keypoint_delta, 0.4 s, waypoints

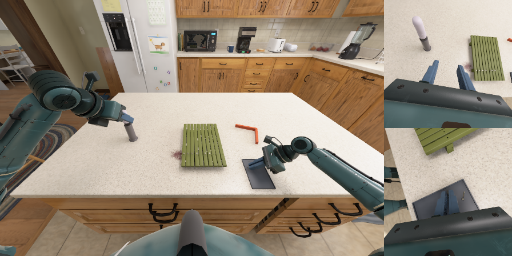R 274 502 345, -60 79 15, 24 0 97, 6. L -246 262 376, 11 76 64, 98 0 -17, 45. Base. Head 0 39. Camera 524, 0 63 78, 100 0 0

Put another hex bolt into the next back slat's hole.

R484452502514509504506505496 L500500500 B500500500 E499500
